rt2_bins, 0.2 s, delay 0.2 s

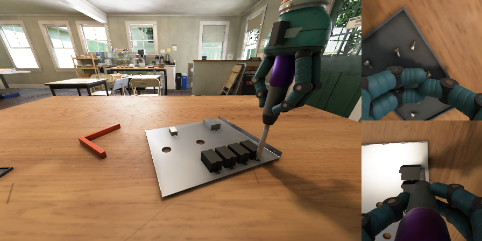R 450 -190 154, 1 -1 -100, -94 -35 -1, 20, tips 0 -19 145, 12 17 146, -12 17 147. L 395 466 24, 2 0 -100, 83 -55 2, 0, tips 0 5 128, 12 -4 130, -12 -3 130. Base. Head 0 24. Camera 194 0 229, 91 0 -41, 0 -100 0

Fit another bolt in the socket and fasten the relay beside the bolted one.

0 128 128 125 128 128 128 245 128 128 128 128 129 129 128 128 128 130 113 132 128 114 90 255 128 128 128 128 128 128 128 128 128 128 128 128 128 128
